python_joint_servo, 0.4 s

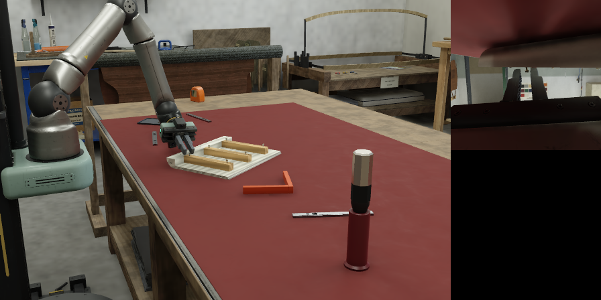R joints -30 43 -12 124 -64 65 -21, 430 -71 47, 4 -92 -39, 99 7 -7, 14. Torso joints 429. Base. Camera -20 -1586 496, 34 90 -28, 93 -36 -2
arm.servo_j([-0.528, 0.753, -0.212, 2.172, -1.111, 1.127, -0.364])
arm.gripper.move(0.014)
torso.move(0.429)
base.move(0.000, 0.000, 0.000)

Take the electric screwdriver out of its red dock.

arm.servo_j([-0.529, 0.731, -0.213, 2.177, -1.108, 1.136, -0.379])
arm.gripper.move(0.018)
